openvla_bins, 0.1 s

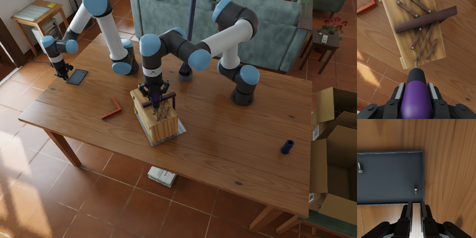R -775 -290 1616, 0 61 79, -27 76 -58, 12. L -106 -104 1071, -1 60 80, 98 -14 11, 35. Camera 1169, 0 -60 -80

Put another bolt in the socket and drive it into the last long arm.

128 128 128 128 128 128 36 128 129 129 128 128 128 77
